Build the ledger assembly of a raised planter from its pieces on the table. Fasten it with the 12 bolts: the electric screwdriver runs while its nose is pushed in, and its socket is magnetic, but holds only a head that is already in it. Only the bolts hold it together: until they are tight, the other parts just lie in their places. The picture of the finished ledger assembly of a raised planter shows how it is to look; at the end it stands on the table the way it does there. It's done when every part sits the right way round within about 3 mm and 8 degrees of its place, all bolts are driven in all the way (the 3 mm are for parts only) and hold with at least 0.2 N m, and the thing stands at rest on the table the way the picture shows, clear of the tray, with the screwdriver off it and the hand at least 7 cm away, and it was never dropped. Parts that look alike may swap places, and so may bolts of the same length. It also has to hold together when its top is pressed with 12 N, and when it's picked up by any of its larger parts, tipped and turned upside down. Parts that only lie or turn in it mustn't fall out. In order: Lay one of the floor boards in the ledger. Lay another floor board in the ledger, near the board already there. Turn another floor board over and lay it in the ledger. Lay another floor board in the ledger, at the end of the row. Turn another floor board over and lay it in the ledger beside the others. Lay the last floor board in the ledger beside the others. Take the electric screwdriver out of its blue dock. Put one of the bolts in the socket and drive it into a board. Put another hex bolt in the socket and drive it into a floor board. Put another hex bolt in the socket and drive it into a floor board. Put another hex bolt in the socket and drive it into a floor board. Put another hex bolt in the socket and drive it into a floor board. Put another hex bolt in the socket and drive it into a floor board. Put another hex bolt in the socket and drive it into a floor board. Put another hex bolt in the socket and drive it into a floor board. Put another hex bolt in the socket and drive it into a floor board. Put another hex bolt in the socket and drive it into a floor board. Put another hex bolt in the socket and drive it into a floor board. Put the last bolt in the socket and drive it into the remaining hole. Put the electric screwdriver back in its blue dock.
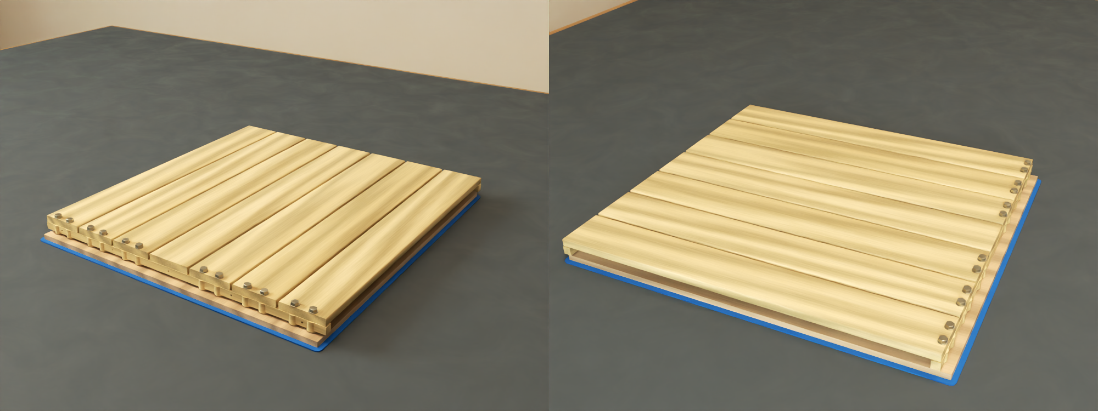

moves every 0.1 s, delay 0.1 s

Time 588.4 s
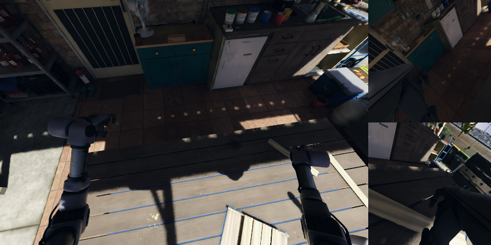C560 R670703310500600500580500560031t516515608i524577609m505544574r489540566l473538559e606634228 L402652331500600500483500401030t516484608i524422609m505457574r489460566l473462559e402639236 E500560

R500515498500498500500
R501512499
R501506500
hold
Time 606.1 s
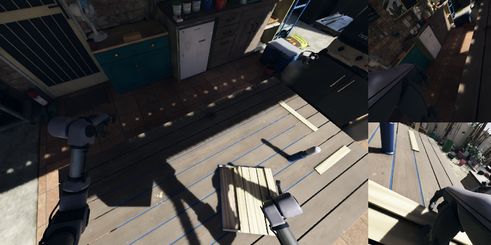C560 R624707249486598510597516480021t516522609i523570610m505545563r488543556l472540551e604637168 L408655330500600500483500401030t516484608i524422609m505457574r489460566l473462559e408642234 E500560

hold
R500501500
R500502500
R500502500
R500502500
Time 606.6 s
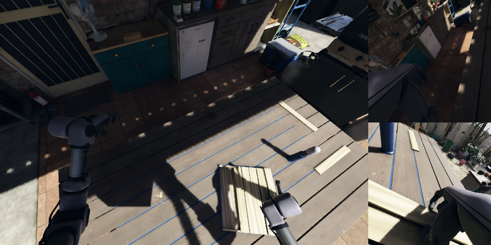C560 R624707249486598511597516480021t516522609i523570610m505545563r488543556l472540551e603638168 L408655330500600500483500401030t516484608i524422609m505457574r489460566l473462559e408642234 E500560

R500503500
R500503499
R500500500t501517493i499485493
Rt499504500i500498502
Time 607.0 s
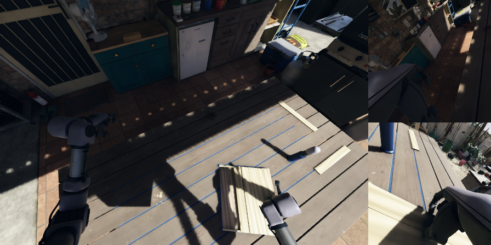C559 R620704253486598510597516481000t519540602i522553601m505545563r488543556l472540551e600634172 L404651332500600500484500401030t516484608i524422609m505457574r489460566l473462559e405638236 E500560

hold
Rt499503500i500497501
Ri500497499
Rt500503498
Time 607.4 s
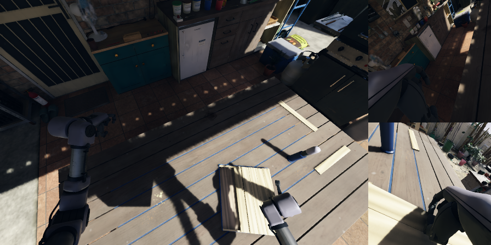C560 R624708249486598511597516480000t517542604i522553604m505545563r488543556l472540551e603638168 L408655330500600500483500401030t516484608i524422609m505457574r489460566l473462559e408642234 E500560

Rt498491504i500507505m500498512r500497510l501498508
Rt498488505i501510505
Rt499487504i501513505
Rt499491502i501511503m500501503
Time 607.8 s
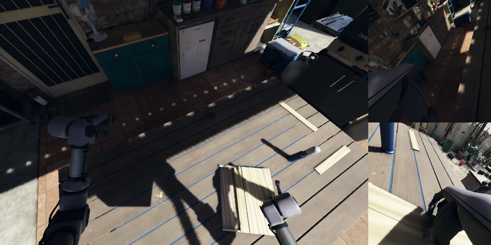C560 R624708249486598511597516480002t516534607i522559608m505543573r489540564l473538558e603638168 L408655330500600500483500401030t516484608i524422609m505457574r489460566l473462559e408642234 E500560

Ri501509502l500500501
Ri501504501
R499497500t500498500
R499490500t500498500
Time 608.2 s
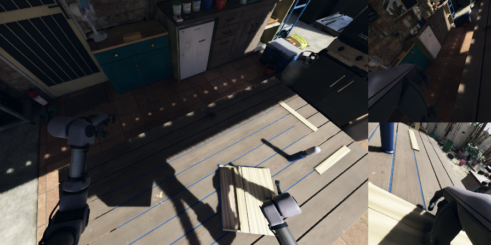C560 R624708249486598511597516480014t515527608i523568610m505544574r489540566l473538559e603638168 L408655330500600500483500401030t516484608i524422609m505457574r489460566l473462559e408642234 E500560

R500484500t500497500i500501500
R500483500t500494500i500504500
R500484499t500498500i500501500
R500484499t500496500i500504500
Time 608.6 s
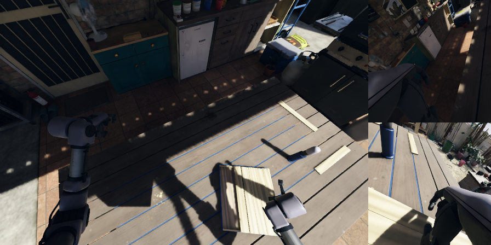C560 R624701249486598511597516480019t515523608i523570610m505544574r489540566l473538560e607635168 L408655330500600500483500402030t516484608i524422609m505457574r489460566l473462559e408642234 E500560

R501486500t500494500i500506500
R501492500t500493500i500507500
hold
hold
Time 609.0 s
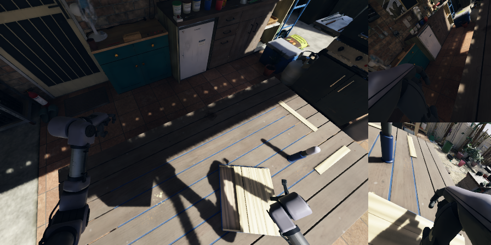C560 R624696249486598511597516480029t515517608i524576610m505544574r489540566l473538560e613630168 L408655330500600500483500401030t516484608i524422609m505457574r489460566l473462559e408642234 E500560

hold
hold
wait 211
R498497506500496500500
R496492517500489499500
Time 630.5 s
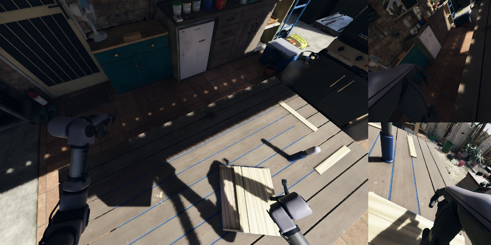C560 R624696249486598510597516482030t515516608i524577610m505544574r489540566l473538560e613630168 L408655330500600500483500401030t516484608i524422609m505457574r489460566l473462559e408642234 E500560

R494489525501484498500
R492488526501482498500
R491487526501481498500
R492487527501482498500
